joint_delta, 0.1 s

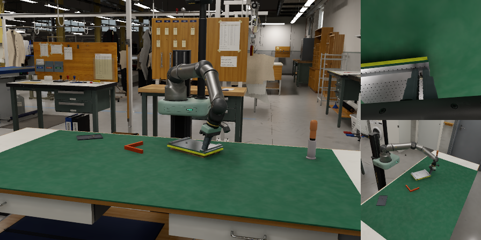R joints -41 76 -23 50 12 72 145, 610 295 56, -11 -30 -95, 88 -47 4, 6. Torso joints 575. Base. Camera 2299 567 532, -95 -23 -20, -23 97 1

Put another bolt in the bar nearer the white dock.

R500501500499500500500515 B500500500
